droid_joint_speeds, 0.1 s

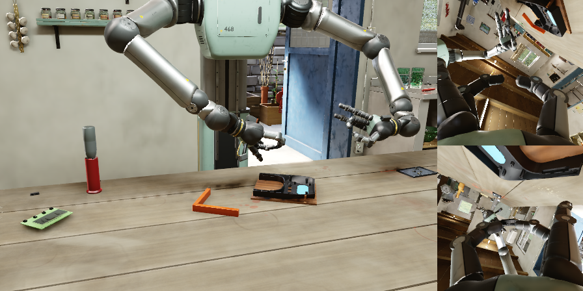R joints 71 40 -123 101 1 19 -70, 417 23 894, -5 88 -46, -84 -29 -46, 20, tips 0 -22 130, 23 87 141, 0 15 131, -23 88 141. L joints 42 63 -92 71 5 81 -14, 439 275 937, 0 -100 0, 87 0 -50, 18, tips 0 19 129, 23 -103 129, 0 -17 131, -23 -103 129. Torso joints 831. Base. Camera 1482 -482 1211, -93 27 -26, 28 96 0

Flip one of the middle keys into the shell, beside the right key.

[0.17, -0.14, 0.06, 0.10, -0.44, -0.44, 0.57, 0.96, 0.000, 0.000, 0.000, 0.000, 0.000, 0.000, 0.000, 0.000, 0.000, 0.000, 0.000, 0.000, 0.00, -0.02, 0.02, -0.08, -0.01, 0.06, 0.01, 0.85, 0.000, 0.000, 0.000, 0.000, 0.000, 0.000, 0.000, 0.000, 0.000, 0.000, 0.000, 0.000, 0.000, 0.000, 0.000, 0.00]
